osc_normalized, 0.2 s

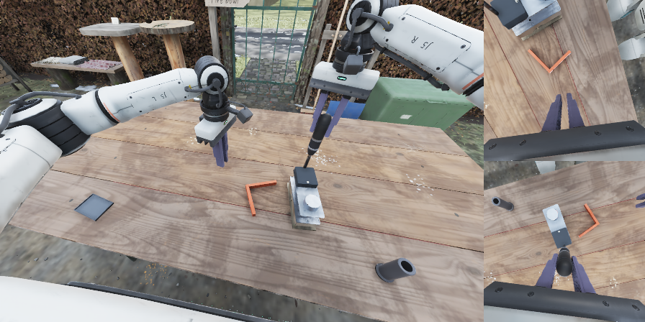R 580 -157 292, -1 0 -100, 42 91 0, 33. L 495 132 198, 1 0 -100, -96 27 -1, 14. Base. Head 9 47. Camera 148 13 584, 67 11 -73, 16 -99 0

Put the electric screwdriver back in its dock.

[0.000, 0.000, 0.000, 0.000, 0.000, 0.000, 1.00, 0.000, 0.000, 0.000, 0.000, 0.000, 0.000, 0.79, 0.000, 0.000, 0.000, 0.000, 0.000]
